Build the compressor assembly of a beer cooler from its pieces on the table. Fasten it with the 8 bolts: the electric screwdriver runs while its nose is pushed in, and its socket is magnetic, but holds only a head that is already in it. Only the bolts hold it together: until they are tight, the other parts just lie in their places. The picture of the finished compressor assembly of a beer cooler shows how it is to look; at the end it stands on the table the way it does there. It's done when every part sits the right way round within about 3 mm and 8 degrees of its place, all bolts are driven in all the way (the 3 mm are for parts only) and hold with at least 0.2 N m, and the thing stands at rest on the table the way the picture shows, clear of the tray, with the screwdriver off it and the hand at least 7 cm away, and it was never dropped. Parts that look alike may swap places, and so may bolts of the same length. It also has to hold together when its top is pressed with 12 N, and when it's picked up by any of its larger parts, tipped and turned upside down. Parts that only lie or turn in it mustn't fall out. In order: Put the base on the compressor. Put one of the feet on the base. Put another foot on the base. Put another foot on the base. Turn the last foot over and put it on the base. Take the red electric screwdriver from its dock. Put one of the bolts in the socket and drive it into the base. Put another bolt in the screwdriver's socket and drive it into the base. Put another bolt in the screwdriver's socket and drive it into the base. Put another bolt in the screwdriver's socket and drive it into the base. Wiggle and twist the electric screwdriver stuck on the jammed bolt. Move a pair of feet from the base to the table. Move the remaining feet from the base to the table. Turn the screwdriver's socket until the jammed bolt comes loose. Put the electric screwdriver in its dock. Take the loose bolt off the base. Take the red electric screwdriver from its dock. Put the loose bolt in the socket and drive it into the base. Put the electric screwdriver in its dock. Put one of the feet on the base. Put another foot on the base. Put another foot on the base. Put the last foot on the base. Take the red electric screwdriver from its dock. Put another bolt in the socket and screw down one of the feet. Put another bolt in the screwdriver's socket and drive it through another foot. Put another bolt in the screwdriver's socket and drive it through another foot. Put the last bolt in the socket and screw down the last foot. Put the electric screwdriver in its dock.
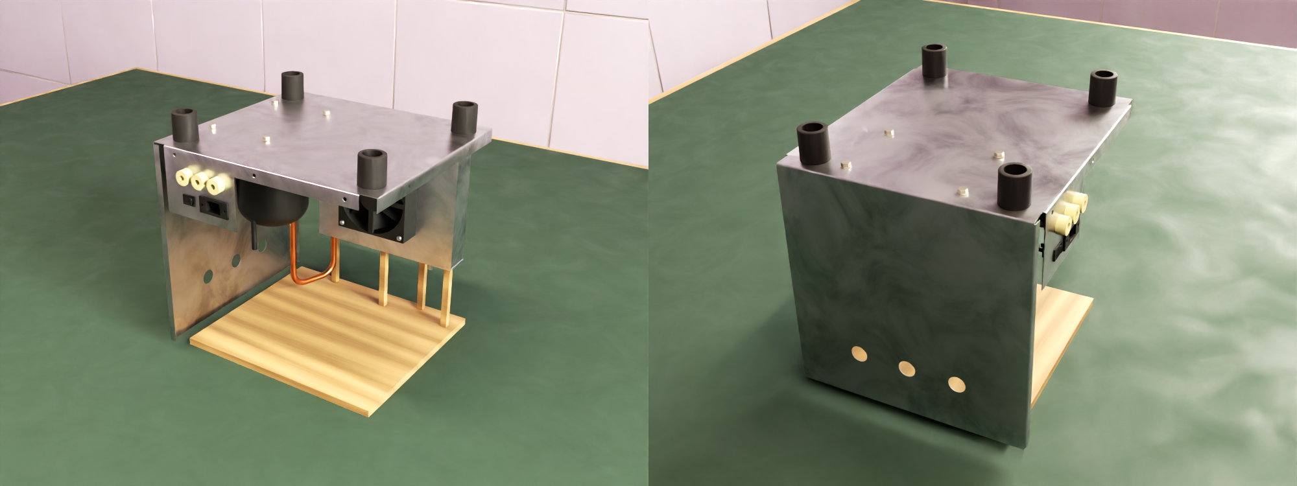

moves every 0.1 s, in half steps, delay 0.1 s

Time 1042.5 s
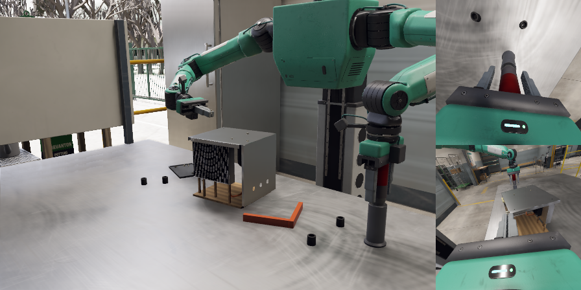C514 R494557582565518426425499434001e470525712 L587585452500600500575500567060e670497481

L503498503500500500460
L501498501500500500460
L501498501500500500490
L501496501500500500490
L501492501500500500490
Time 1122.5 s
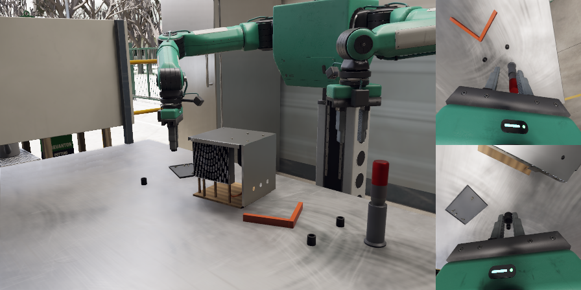C514 R466575554500600500494500400018e457495643 L576558473500600500599500516038e668493481

R543418461500478500500 L497534511500464500500
R548432460500478500500 L501538507500464500500
R548454457500480500500 L501542504500464500500
R545476457500482500500 L498542504500464500500
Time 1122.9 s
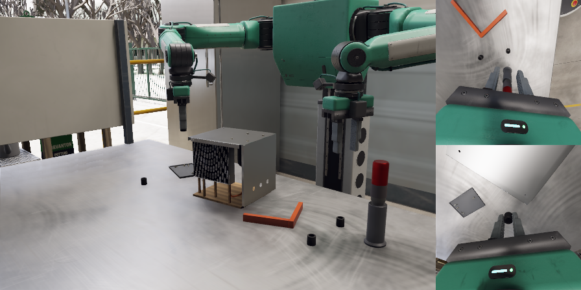C514 R475559545500600500510500401018e459489634 L575566475500600500591500541038e667496480

R537500464499486499500 L498544504500464500500
R528516475499490499500 L498544504500464500500e485510495
R516522488e510514478 L500544506500464500500
R509520498 L498542504499464501500
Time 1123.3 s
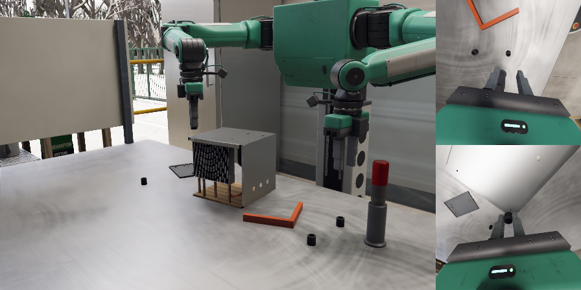C514 R483560537501600500520500402018e462491627 L575577475500600501576499565038e665498480

R504510502 L500542503499466501500
R503508503 L501546504500464500500
R500502503 L500544503499464499500
L498544504500466500500
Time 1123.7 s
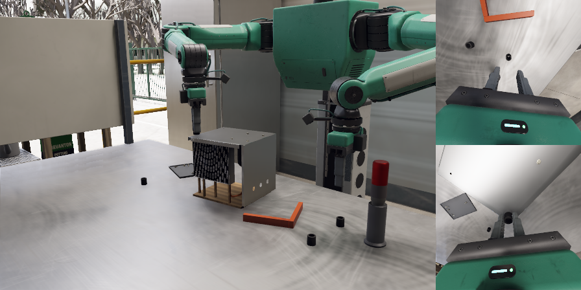C514 R483562537500600500520500402018e462491627 L575587475500600501556500583038e663502479

L498548504500468500500
L498548504500474500500
L497550505499480501500
L499550501499486501500
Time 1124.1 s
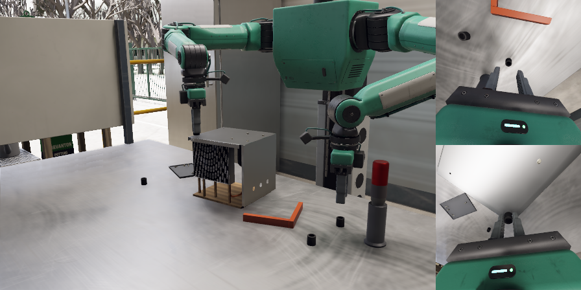C514 R483563537500600500520500402018e462491627 L574598475500600501537499593038e660507479

L500546503500492500500e479516497
L501540504
L501530504
L501520501
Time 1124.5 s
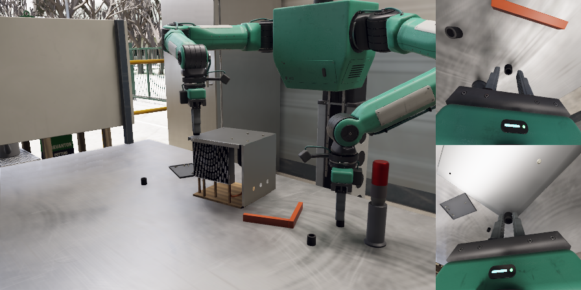C514 R483563537500600500520500402018e462492627 L574608476500600501532499595038e657510479

L500510503
L500504503
hold
hold
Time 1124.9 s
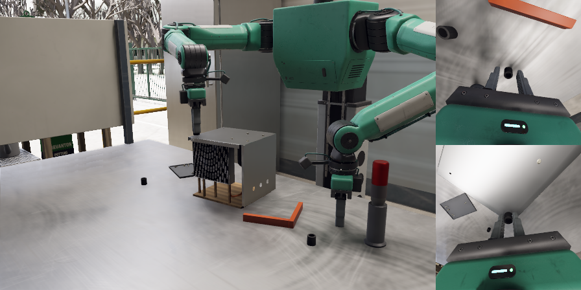C514 R483562537500600500520500402018e462491627 L574610476500600501532499595038e656511479

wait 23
R500498503499498501500
R499500501498498504500
R497502503500500506500
R499504501
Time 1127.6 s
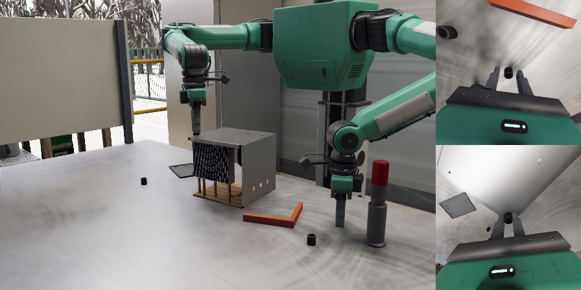C514 R483563537499600499521500402018e463491627 L574610476500600501532499595038e656510479

R500504503500500503500
hold
R500498503
hold
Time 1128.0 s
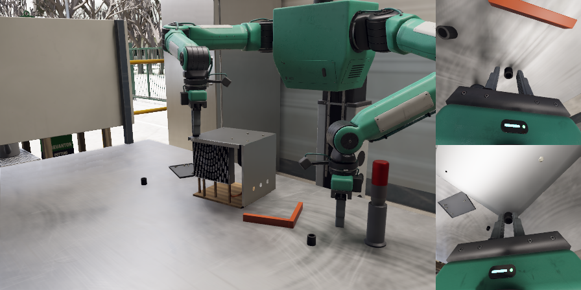C514 R483564537497600500520500402018e463491626 L574610476500600501532499595038e656510479

hold
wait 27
R500498503500500500517 L500498503500500500462
hold
hold
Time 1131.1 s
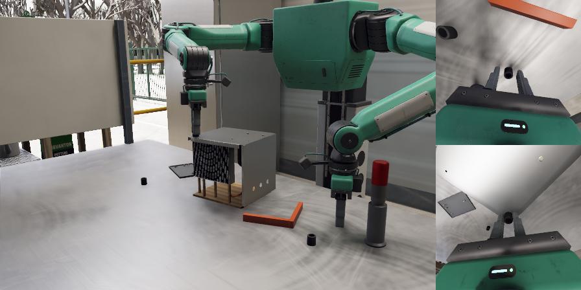C514 R483564537497600500520500402035e463491626 L574610476500600501532499595021e656511479

hold
R500496503 L501494501
R500488503 L501490501
R500478503 L500484503
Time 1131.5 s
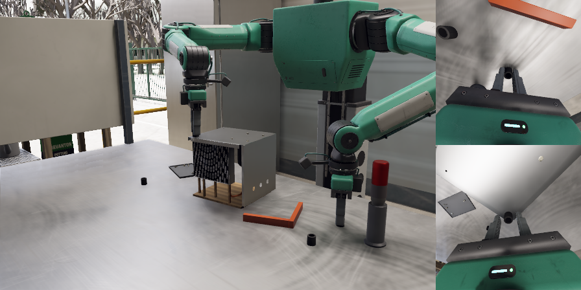C514 R482563537497600500520500402035e463491626 L574610475500600501532499595019e657510479

R501470501 L498478504
R498464504 L497474505
R494460508 L494472505
R482468513 L487470509500502500500
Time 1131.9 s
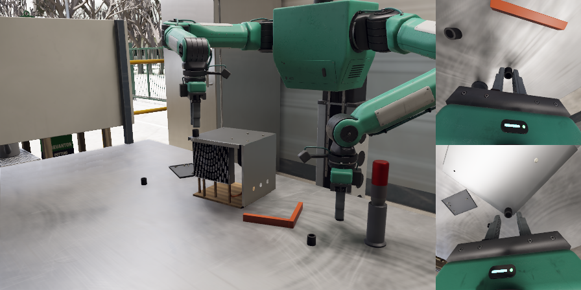C514 R482556537497600500520500402035e462487627 L573605476500600501532499595019e657509479

R468480521 L476468519500506500500
R454494530 L465464526499510499500
R443508538 L450456534499514499500
R437526540500500497505 L438448539500516500500e448488490
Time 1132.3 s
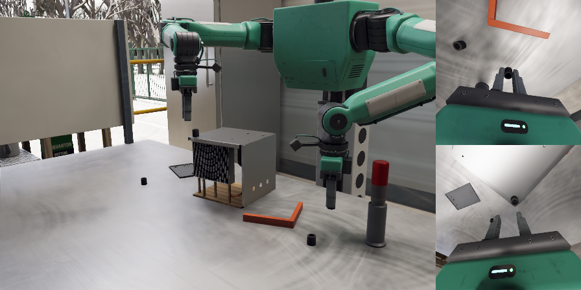C514 R473554542497600500520500402035e459487634 L566597481500600500538500592019e652508478

R436540539 L433440542500516500500
R437552538 L433440542500518500500
R443562538 L431440543500518500500
R445568538500500500505 L431440546500518500500
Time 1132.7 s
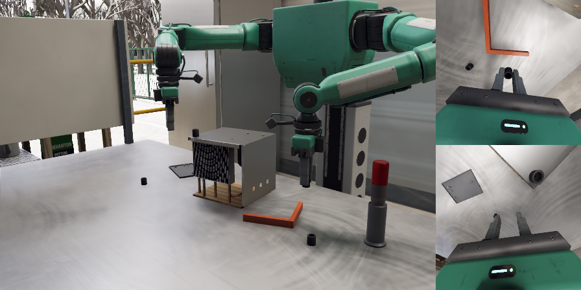C514 R459565550498600500520500402035e457493642 L551585489500600500550500587019e640505476

R445574538499500499505 L431438546500518500500
R443576538 L431440546500518500500e426478502
R446574535 L431440543500518500500
R447572534500500500500 L432440544500518500500
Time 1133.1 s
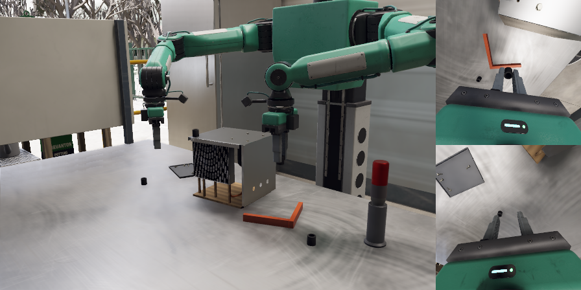C514 R447582558499600500521500402040e456501647 L536572499500600500562499579019e625500476

R450572531 L434444546501518501500
R456570529500500500503 L437446543501518501500
R466570522 L444456537499516501500
R479564513 L453472529499512501500
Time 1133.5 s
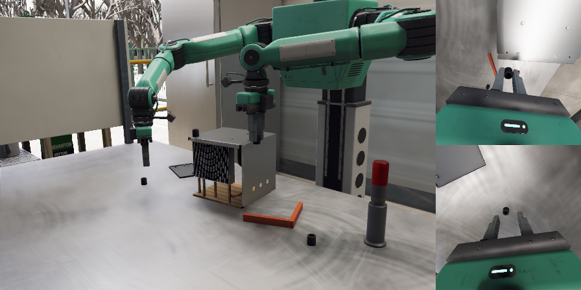C514 R437598564500600500521500402043e457509648 L522561508500600500571500570019e610497479

R491552505500500500494 L466488522500508500500
R497542503 L478500514500506500500
R500532500 L490510509
R503520500 L496514504
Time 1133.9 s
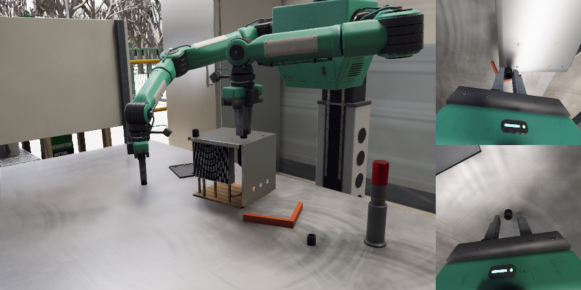C514 R435608564500600500521500402037e459515646 L516561511500600500575500567019e604497481

R501510501 L500510503
hold
R504500502 L504500502
L503500500
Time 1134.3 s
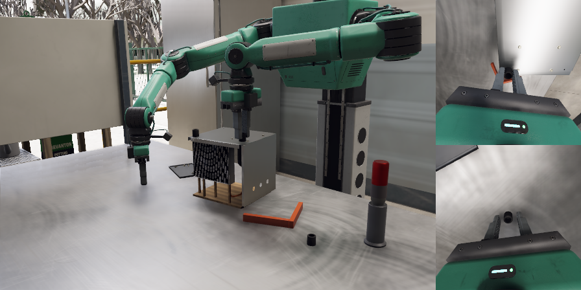C514 R435610564500600500521500402037e459516646 L516562511500600500574500567019e604498481

R501498501
hold
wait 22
L501500501503500503500
L500502503504500504500
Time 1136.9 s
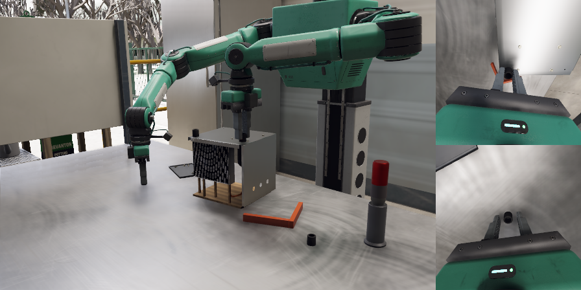C514 R435610564500600500521500402037e459516646 L516562511500600500574500567019e604498481

L500504503504500504500
L500502503
L501500501
hold
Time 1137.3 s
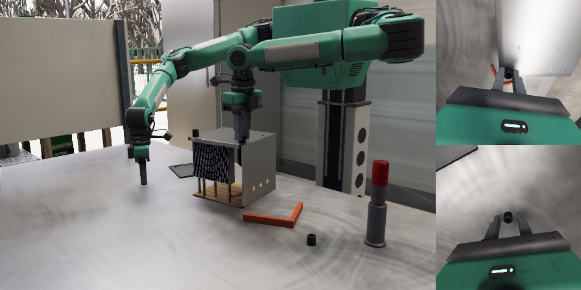C514 R435610564500600500521500402037e459516646 L516563511498600503574500567019e605499481

hold
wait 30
R501498501500500500462 L501500501500500500517
hold
L501498501
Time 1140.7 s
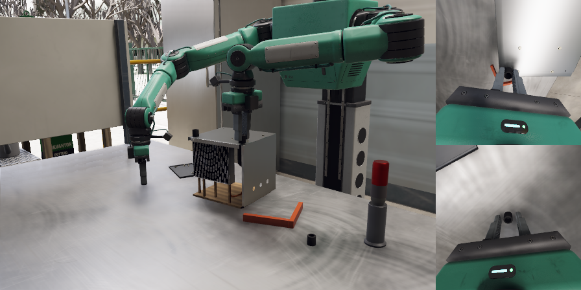C514 R435610564500600500521500402019e459516646 L516564511498600503574500567035e605499481

hold
R503496500 L501494501
R503490500 L503488503e497490500
R503484500 L504478502
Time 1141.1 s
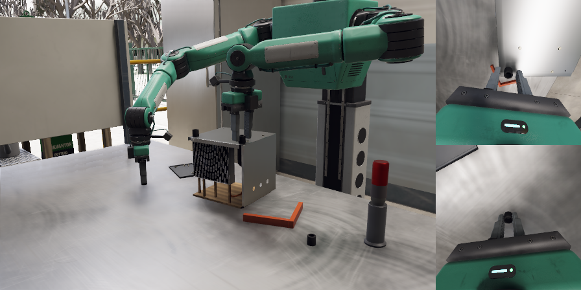C514 R435609564500600500521500402018e459515646 L516563512498600503575500567036e605498481

R503478503 L503468500
R504472502 L504466499
R507468502500498500500 L507468493
R517466501500492500500 L515480484500496500500
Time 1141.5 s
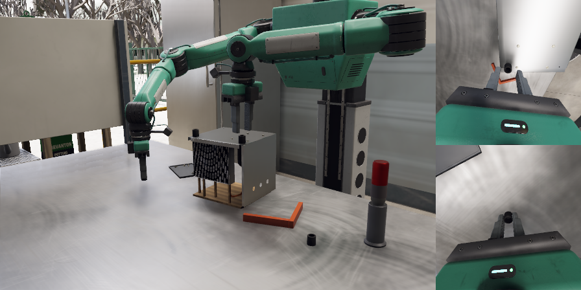C514 R436604564500600500521500402018e458513647 L516556511498600503574500567036e606495480

R530462503500486500500e491474508 L521502470500492500500
R542452502500480500500 L529524455500488500500e532510490
R556440503500474500500 L540540440500484500500
R566432502500470500500e495462512 L545546433499482499505
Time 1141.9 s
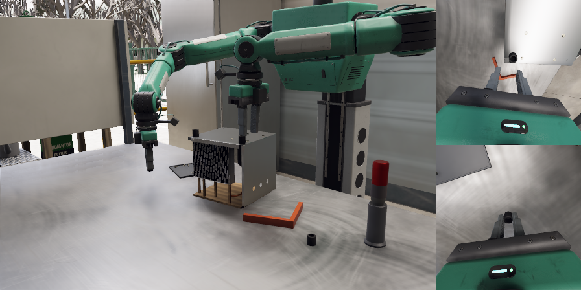C514 R446593565500600500538500407018e455507652 L523562499498600502567500574036e614496478

R574426501501466499500 L548552430499482499500e546522494
R577426499501466499500 L545554427499482499500
R575426500501466499500 L548560425499480499500
R572424500500464500500 L545556425499480499500
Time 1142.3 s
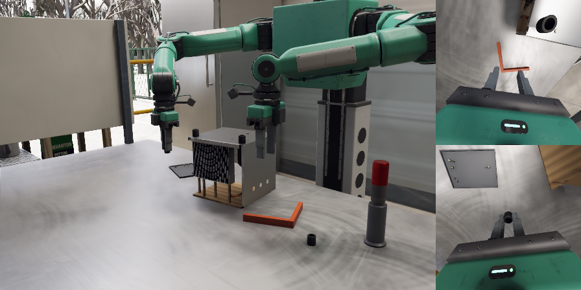C514 R460579564500600500557500418018e455497654 L532573485499600502557499582041e624501477

R575424503500464500500 L545554425499482499500
R578426503500464497500 L547554423497480500500
R579430502500466497500 L547552423499480501503
R581440500500466500500 L544552429500482500500
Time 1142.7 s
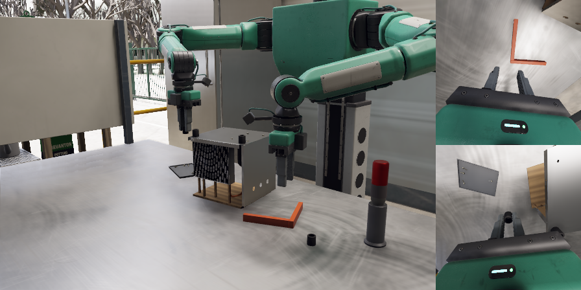C514 R477563564500600500577500436018e454490653 L541585469499600501545500589043e632506477

R584450500500464500500 L543554432499482499495
R584466500501466499500 L537556443497484500500e504518502
R583486503501468499500 L531560454497488500500
R573504504500474500500 L522556467499490499500
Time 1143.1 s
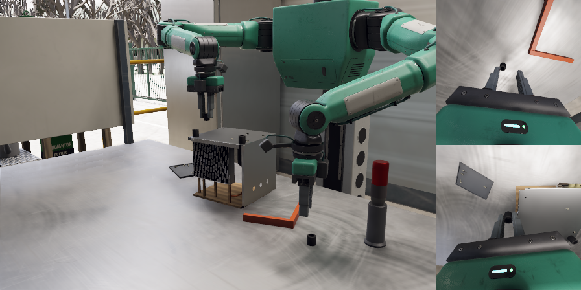C514 R495556564500600500591500458018e456487647 L550598455499600501534500594038e635510477

R562514503500480500500e509504468 L514554482
R542520502500486500500 L505546493e481524506
R522522504 L500534500
R508520503499498499500 L497520503
